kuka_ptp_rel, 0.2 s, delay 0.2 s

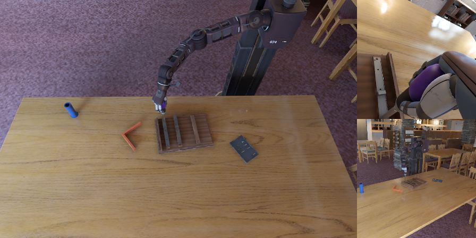R joints 33 76 -35 44 94 -45 -7, 429 -661 176, 8 12 -99, 84 -55 0, 23, tips 14 21 104, 19 55 104, 5 57 104, -8 36 47, -18 35 43. Torso joints 709. Base. Camera 1120 -623 1180, -52 4 -85, 4 100 2

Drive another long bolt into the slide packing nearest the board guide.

PTP_REL {A1 -1.15, A2 1.66, A3 -1.34, A4 3.69, A5 -2.72, A6 1.82, A7 8.02}
GRIP(7.9)
SET_middle({middle_x 0.1, middle_y -1.1, middle_z -0.4})
